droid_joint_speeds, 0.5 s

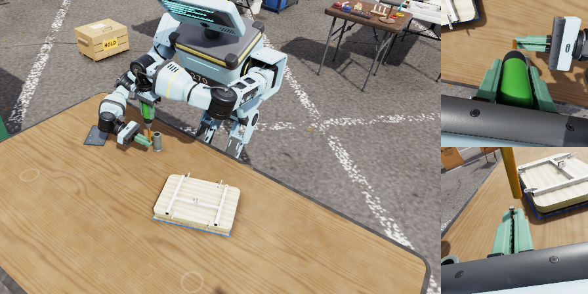R joints 61 30 -46 85 120 -72 99, 462 -44 131, -26 94 -23, 96 27 0, 3. L joints 118 7 -79 86 94 -102 81, 469 -29 294, -1 0 -100, 2 -100 0, 33. Torso joints 432. Base. Camera 1232 803 1094, -64 -40 -65, -58 81 7

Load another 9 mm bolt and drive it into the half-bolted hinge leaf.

[0.00, 0.00, 0.00, 0.00, 0.00, 0.00, 0.00, 0.94, -0.02, 0.00, -0.01, 0.04, -0.01, 0.01, 0.04, 0.79, 0.000, 0.000, 0.000, 0.000]
